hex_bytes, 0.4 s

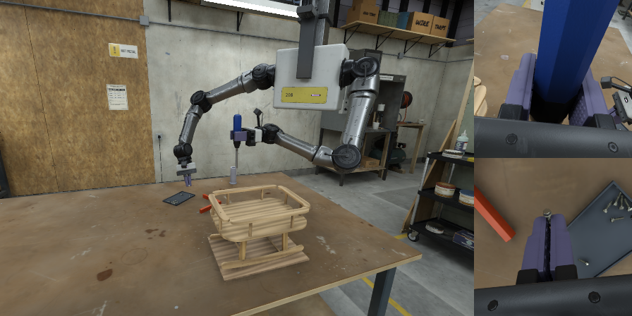R -236 420 1064, 20 94 -29, -92 8 -37, 2. L -4 145 925, -90 1 -43, -43 0 90, 32. Base. Camera 519, 1 25 97, 100 -3 0

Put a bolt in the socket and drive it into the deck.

B6955B841895BF672CF357FF7FC8978B77FF801C99800800800
